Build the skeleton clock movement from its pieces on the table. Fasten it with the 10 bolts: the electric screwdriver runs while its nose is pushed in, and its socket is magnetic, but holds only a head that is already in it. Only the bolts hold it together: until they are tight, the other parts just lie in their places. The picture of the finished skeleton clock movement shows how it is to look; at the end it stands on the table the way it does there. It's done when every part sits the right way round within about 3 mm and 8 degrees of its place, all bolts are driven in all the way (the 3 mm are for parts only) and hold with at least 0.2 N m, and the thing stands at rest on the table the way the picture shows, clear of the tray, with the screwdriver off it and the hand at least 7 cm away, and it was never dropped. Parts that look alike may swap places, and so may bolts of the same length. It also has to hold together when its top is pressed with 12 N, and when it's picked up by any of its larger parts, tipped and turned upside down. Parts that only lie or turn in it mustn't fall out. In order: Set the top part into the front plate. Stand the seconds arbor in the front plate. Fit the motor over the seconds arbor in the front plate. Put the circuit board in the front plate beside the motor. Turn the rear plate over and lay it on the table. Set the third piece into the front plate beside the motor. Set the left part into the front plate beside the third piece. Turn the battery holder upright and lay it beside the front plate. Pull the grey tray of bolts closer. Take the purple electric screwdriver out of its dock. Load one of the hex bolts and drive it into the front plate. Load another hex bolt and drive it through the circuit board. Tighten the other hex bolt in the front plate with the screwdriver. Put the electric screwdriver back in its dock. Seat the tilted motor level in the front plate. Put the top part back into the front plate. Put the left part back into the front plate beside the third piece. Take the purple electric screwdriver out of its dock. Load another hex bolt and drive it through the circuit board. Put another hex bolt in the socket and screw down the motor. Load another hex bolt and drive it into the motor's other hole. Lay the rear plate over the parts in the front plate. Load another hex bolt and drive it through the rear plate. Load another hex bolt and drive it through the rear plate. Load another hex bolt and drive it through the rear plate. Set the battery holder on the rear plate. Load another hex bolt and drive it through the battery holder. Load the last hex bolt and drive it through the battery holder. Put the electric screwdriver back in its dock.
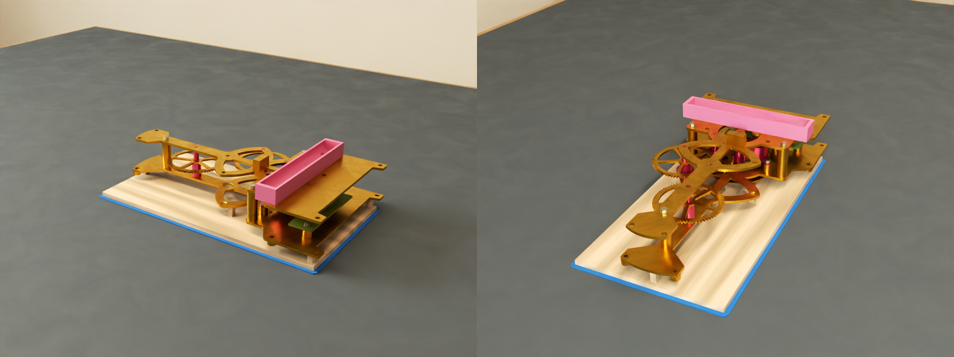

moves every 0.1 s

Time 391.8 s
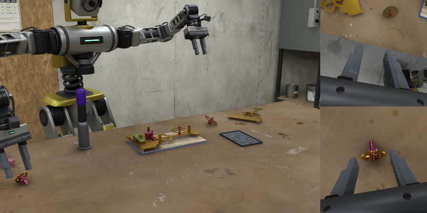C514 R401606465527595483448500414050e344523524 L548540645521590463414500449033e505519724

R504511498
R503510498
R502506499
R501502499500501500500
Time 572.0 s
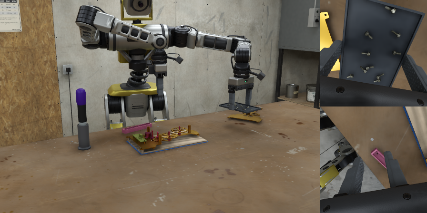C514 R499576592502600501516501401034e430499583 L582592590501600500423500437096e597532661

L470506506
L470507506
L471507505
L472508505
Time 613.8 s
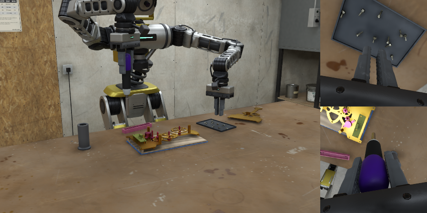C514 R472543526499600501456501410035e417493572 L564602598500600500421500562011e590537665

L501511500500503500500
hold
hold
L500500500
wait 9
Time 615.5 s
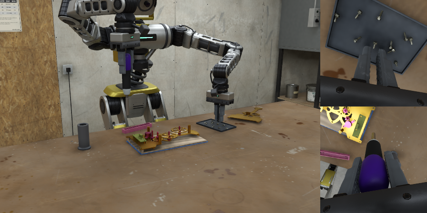C514 R472543526499600501456501410035e417493572 L564609598500600500424500565011e589540664

L500511500500501500500
L500508499
L500506500
hold
hold
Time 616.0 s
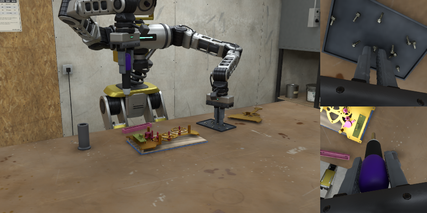C514 R472543526499600501456501410035e417493572 L564612598500600500424500565011e588541664

L500502501500500500497
hold
hold
L501502500500500500497
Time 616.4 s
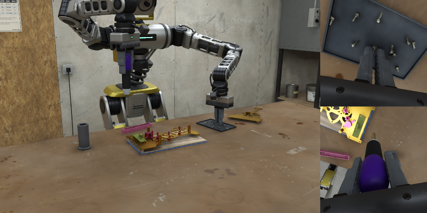C514 R472543526499600501456501410035e417493572 L564612598500600500424500565002e588541664

hold
hold
hold
hold
L501502500500500500508
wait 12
R503499502 L500500500500500501500
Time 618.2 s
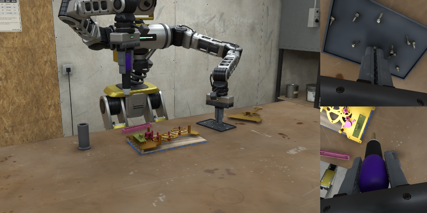C514 R472543526499600501456501410035e417493572 L564612598500600500425500566002e588541664

R513497512500503500500 L497491498498501504500
R524495522500507500500 L493483496495503509500
R531495531500509500500 L488481494492506515500
R535496535500511500500 L484486492490508519500
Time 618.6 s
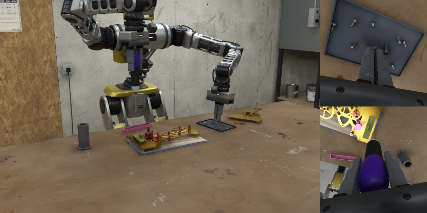C514 R479542532499600501450500414035e420491572 L561607597491599495427496568002e590540668

R537496536500511500500 L481489490489510523500
R537495535500511500500 L480490490488510525500
R537496535500511500500e524489507 L479490490487510525500
R536496536500511500500 L479489490486509525500
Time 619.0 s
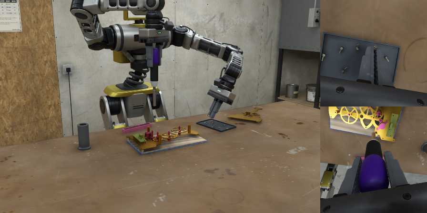C514 R497541550499600501435500424035e429487574 L552602592452586482443485581002e590545673

R537495535500511500500 L480487490484508525500
R538494535500511500500 L480487491483508524500
R538494535500512500500 L480487491482507523500
R538494535500512500500 L480487491483506523500
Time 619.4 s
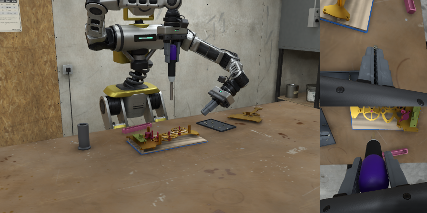C514 R513539565499600501422500437035e443483578 L543596588423557471458489590002e587554675

R536495535500511500500 L481487492484505521500
R534497533500510500500e530494517 L482488493486505518500
R528503528500508499500 L483490493489504514500
R520510520500506499500 L483492493492502510500
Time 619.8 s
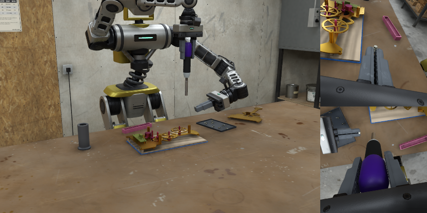C514 R528538579499600501414500449035e456481585 L536591584409527468467498594002e581563672

R510514511 L485495494496501505500
R504514504500501500500 L488497496498501502500
R501509501 L492498498
hold
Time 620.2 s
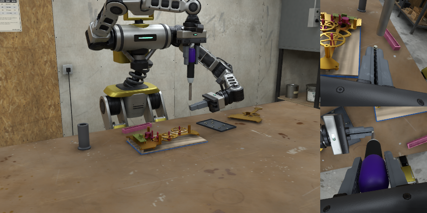C514 R531544582499600501412500452035e459483585 L530589582407521469468500595002e578565671

hold
hold
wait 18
R500500500
R499504500
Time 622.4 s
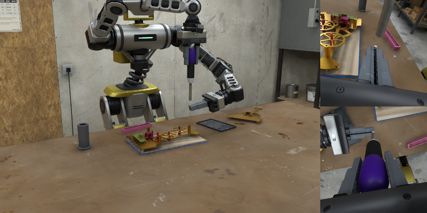C514 R531544582499600501412500452035e459483585 L530589582407521469468500595002e579565671

R499508500
R500509500
R501508500
R501507500
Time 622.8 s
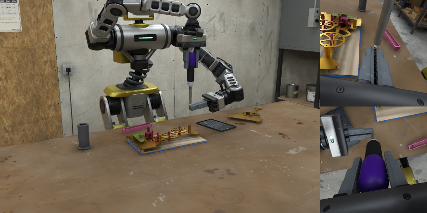C514 R531548582499600501412500452035e459485584 L530589582407521469468500595002e579565671

R500506500
R500506500
R500507500 L500498500499500502500
L499497499497500508500
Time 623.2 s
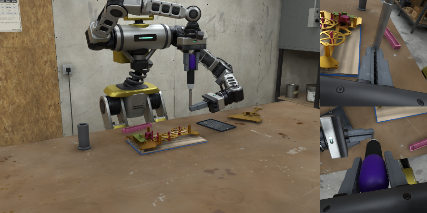C514 R531550582499600502412500452035e459486584 L530590583408522469468500595002e578566671

R501504500 L498496499496500513500
L498496499495500514500
R501503501 L498496500496500512500
R500502502 L498497500497500507500
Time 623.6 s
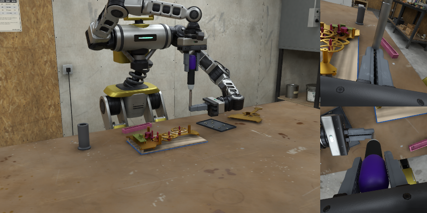C514 R531551582499600501413499452035e460486584 L530590582405503468468500595003e574570669

R499502502 L499497500499500503500
R497502500 L500498499
R497503498
R501499501 L500500501500500499500
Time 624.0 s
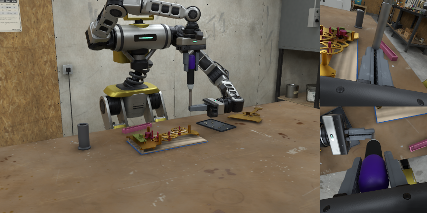C514 R531550582500600501413500452035e459486584 L530590582405500468468500595003e573571669

hold
L500499501
hold
hold
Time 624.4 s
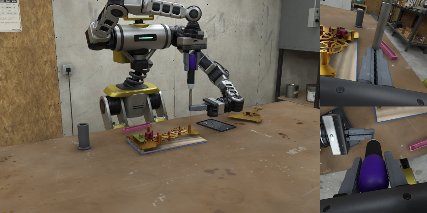C514 R531550583499600501412499452035e460486584 L530590583405501468468500595002e573571669

hold
R499503499 L499499499500500501500
R498506497 L499498499
R499506497 L499497499499500502500
